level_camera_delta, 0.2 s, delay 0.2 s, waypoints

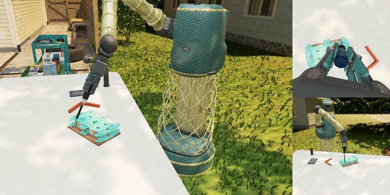R -266 397 1007, -41 89 -21, -37 5 93, 26. Base. Camera 599, 1 40 92, 100 -3 0

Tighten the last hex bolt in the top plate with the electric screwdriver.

R499497500499500501474 B500500500
